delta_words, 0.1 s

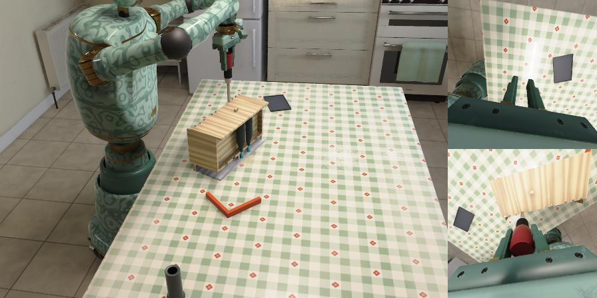R -10 633 1558, 0 100 0, -58 0 -82, 36. L -2 710 1960, 0 100 0, 96 0 -29, 20. Base. Camera 1723, -2 54 84, 100 4 0

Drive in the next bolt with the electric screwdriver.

R down 3 near 1 tipaway 0 close 10 L right 0
